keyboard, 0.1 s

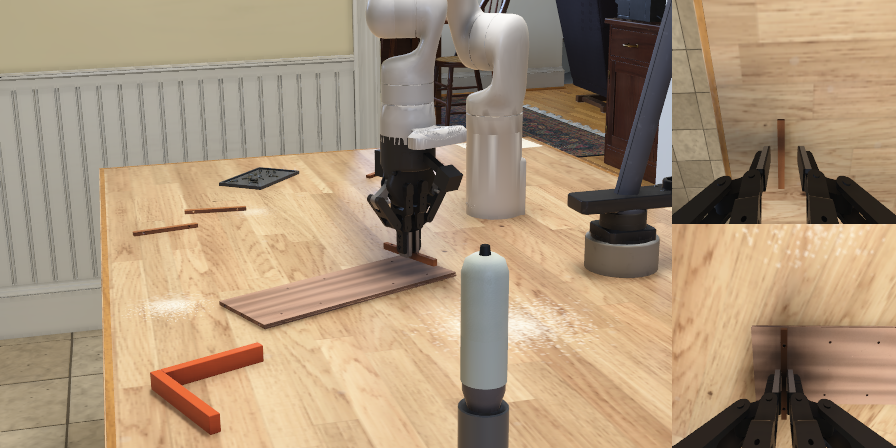R 89 398 1347, 0 100 0, -81 0 -59, 5. L 355 395 555, 0 100 0, -20 0 98, 30. Camera 450, -1 27 96, 100 3 0

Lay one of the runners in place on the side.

R> f3 w2 x5 L> x1
